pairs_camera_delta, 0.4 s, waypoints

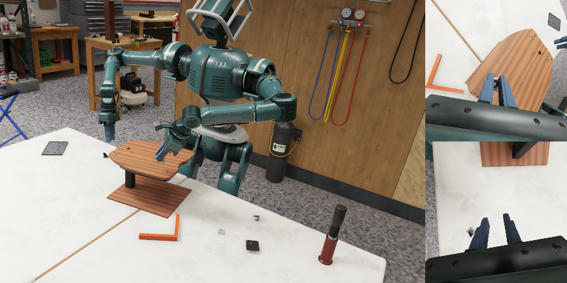R -457 -15 1507, -2 97 24, -18 24 -96, 28. L -189 48 1195, -58 61 53, -6 -69 72, 11. Base. Camera 808, 10 -91 -41

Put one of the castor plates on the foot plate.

R: position x=-53 y=+23 z=+80 rotation rx=+8.2 ry=-12.6 rz=-10.9 | L: position x=+17 y=+19 z=+5 rotation rx=-13.5 ry=+13.3 rz=+8.7 grip=-11
